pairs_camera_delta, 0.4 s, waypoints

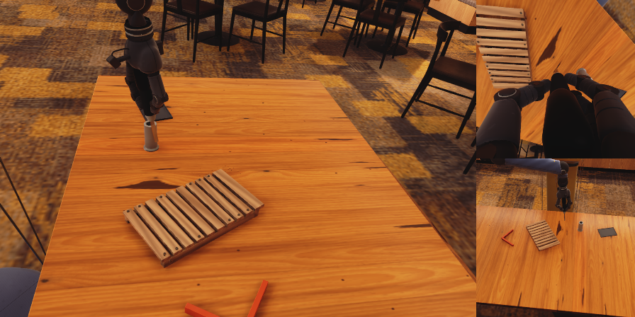R -218 -137 956, -2 74 67, -64 -52 56, 15, tips 0 -18 175, 15 24 178, -15 14 175. Base. Camera 708, 10 -81 -58

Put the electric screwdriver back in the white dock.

position x=-29 y=-79 z=+127 rotation rx=-6.4 ry=-5.3 rz=+5.5 grip=-14 thumb thumb_x=+0 thumb_y=+18 thumb_z=-8 index index_x=+0 index_y=-20 index_z=-7 middle middle_x=+0 middle_y=-9 middle_z=-3 | base forward=+0 left=+0 turn_left=+0.0
